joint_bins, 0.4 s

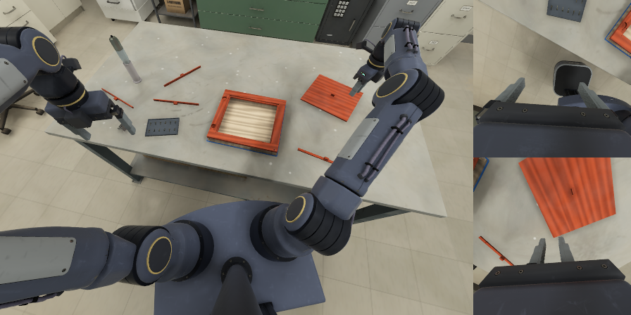R joints 37 50 8 34 -23 86 -59, 532 -587 153, 0 0 -100, 44 -90 0, 26. L joints -12 1 -11 101 -20 79 5, 371 289 283, 0 0 -100, 0 -100 0, 110. Torso joints 455. Base. Camera 34 -11 689, 45 -7 -89, -16 -99 0

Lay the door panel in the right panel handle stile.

128 128 128 128 128 128 128 60 128 128 128 128 128 128 128 255 128 106 40 163
